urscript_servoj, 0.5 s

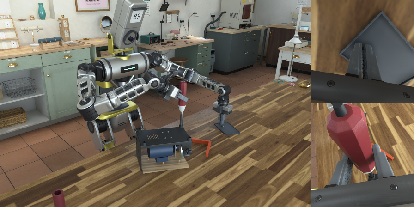R joints 73 30 -61 102 -86 59 -17, 461 46 1064, 12 82 -56, 99 -15 0, 33. L joints 22 62 -25 84 64 -87 -79, 411 467 781, 0 0 -100, 100 8 0, 4. Torso joints 391. Base. Camera 1279 -859 1531, -69 62 -38, 67 75 0
servoj([1.2659, 0.5298, -1.0565, 1.7801, -1.5060, 1.0289, -0.3027]) # right
rq_move(177) # right
servoj([0.3891, 1.0774, -0.4437, 1.4640, 1.1174, -1.5138, -1.3772]) # left
rq_move(245) # left
set_torso([0.391])
set_base([0.000, 0.000, 0.0000])

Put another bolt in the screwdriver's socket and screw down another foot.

servoj([1.2673, 0.5257, -1.0595, 1.7754, -1.5052, 1.0318, -0.3022]) # right
rq_move(200) # right
servoj([0.4548, 1.0314, -0.4689, 1.3886, 1.0886, -1.5290, -1.4134]) # left
rq_move(239) # left
